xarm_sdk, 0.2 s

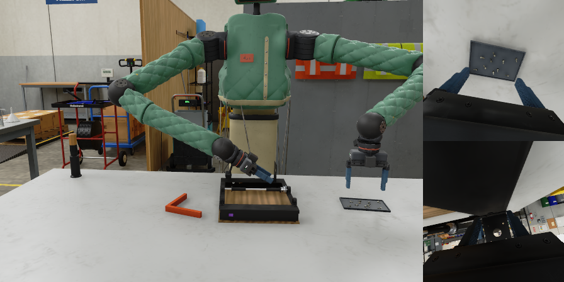R 593 51 59, -5 85 -53, -100 -5 1, 57. L 709 371 77, 0 0 -100, 11 99 0, 100. Camera 1870 -38 475, -97 -10 -21, -10 99 0
right.set_servo_cartesian([592.5, 50.7, 58.5, 179.4, 58.2, -87.4])
right.set_gripper_position(442)
left.set_servo_cartesian([708.8, 371.2, 76.8, 179.8, 0.2, 173.4])
left.set_gripper_position(776)

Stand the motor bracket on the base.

right.set_servo_cartesian([592.6, 51.2, 56.1, 179.4, 57.7, -87.9])
right.set_gripper_position(558)
left.set_servo_cartesian([708.9, 371.2, 76.7, 179.6, 0.2, 173.4])
